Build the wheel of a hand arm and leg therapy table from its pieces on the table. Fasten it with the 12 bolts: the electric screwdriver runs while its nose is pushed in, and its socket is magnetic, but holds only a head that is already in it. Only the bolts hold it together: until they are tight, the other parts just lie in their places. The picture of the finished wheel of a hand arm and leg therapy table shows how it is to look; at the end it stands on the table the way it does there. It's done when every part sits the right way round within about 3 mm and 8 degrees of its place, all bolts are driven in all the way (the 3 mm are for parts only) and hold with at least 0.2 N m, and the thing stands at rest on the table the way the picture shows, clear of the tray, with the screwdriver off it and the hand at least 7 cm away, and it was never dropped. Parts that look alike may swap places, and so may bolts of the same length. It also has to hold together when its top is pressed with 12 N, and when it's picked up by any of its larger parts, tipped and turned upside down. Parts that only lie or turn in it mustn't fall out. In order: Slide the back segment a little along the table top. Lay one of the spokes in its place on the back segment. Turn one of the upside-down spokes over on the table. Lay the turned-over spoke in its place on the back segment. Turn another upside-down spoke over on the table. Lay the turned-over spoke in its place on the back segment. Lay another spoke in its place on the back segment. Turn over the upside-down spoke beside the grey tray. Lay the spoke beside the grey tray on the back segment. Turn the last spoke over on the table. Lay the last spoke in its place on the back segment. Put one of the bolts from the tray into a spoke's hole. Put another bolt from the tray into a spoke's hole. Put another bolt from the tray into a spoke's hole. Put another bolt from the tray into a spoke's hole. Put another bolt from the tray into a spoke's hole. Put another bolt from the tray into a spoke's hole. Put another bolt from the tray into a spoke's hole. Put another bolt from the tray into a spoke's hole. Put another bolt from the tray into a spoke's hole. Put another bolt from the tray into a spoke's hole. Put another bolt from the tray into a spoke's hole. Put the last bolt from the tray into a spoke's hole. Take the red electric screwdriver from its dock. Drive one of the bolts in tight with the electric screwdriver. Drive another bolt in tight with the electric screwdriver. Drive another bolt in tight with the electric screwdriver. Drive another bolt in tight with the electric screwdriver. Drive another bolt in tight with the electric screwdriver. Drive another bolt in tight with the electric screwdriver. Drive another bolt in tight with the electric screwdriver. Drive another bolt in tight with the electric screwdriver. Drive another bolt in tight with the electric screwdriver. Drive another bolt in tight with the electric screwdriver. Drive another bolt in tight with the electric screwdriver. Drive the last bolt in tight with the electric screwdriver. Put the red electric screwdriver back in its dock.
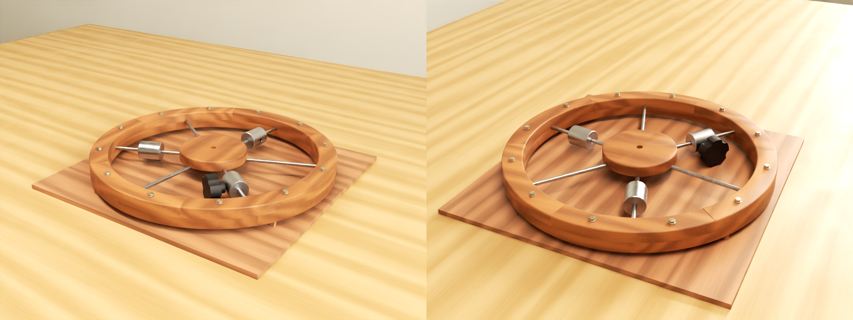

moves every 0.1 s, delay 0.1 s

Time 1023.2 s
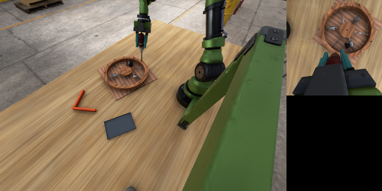C557 R499594399490592462403499523039e563517376

hold
hold
hold
hold
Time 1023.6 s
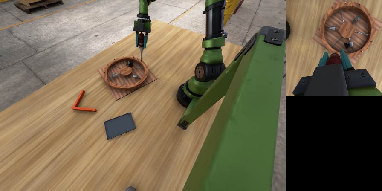C557 R499594399490592462403499523039e563517376

hold
hold
hold
hold
hold
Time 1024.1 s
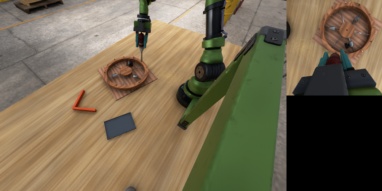C557 R499594399490592462403499523039e563517376

hold
hold
hold
hold
R502507501
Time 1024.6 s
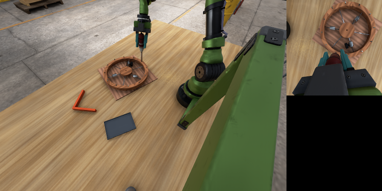C557 R499594399490592462403499523039e563517376

R502503501
R502497501
R502491501
R501488501
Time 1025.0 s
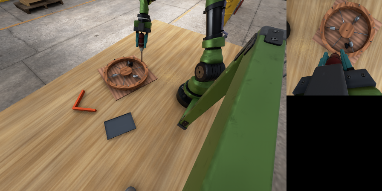C557 R499593399490592462402498522039e564517375

R498485503501504498500
R494486504500508499500
R490491506500513500500
R487495508500516501500
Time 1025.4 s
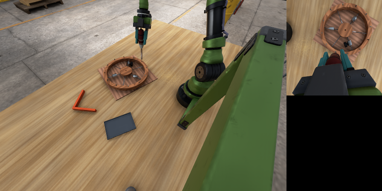C557 R497588401487592464406499533039e563516373

R487497509500517500500
R488497509500517500500
R488497508500517500500
R488497509500517500500
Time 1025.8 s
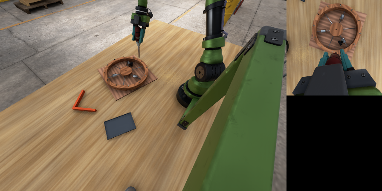C557 R492587404479592468416499554039e562516373

R488497509500517500500
R487497508500517501500
R487497509501517501500
R487498509501516500500
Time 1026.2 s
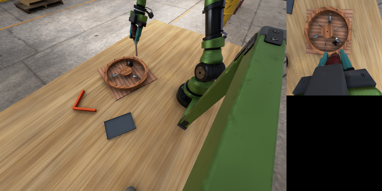C557 R486586409470592475435499576039e560516372

R489499507500513500500
R492501505500510500500
R496501503
R499500501
